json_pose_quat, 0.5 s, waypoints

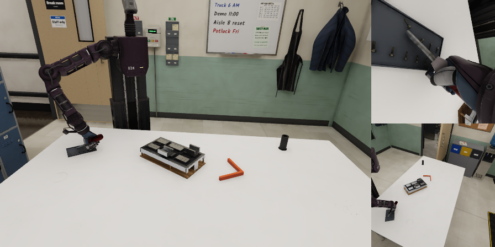R 279 -319 17, 54 7 -84, -72 55 -42, 0, tips 31 55 86, 16 28 62, 5 27 62, -7 23 59, -18 23 59. Base. Camera 1461 -366 671, -81 43 -41, 46 89 2
{"arm": {"position": [0.279, -0.319, 0.017], "rotation": [0.266, -0.460, 0.841, -0.105], "gripper": 0.000, "thumb": [0.031, 0.055, 0.086], "index": [0.016, 0.028, 0.062], "middle": [0.005, 0.027, 0.062], "ring": [-0.007, 0.023, 0.059], "little": [-0.018, 0.023, 0.059]}, "base": [0.000, 0.000, 0.000]}

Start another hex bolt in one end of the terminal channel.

{"arm": {"position": [0.277, -0.313, 0.037], "rotation": [0.272, -0.457, 0.841, -0.102], "thumb": [0.028, 0.058, 0.084], "index": [0.018, 0.038, 0.045], "middle": [0.005, 0.036, 0.046], "ring": [-0.008, 0.035, 0.043], "little": [-0.020, 0.035, 0.040]}}
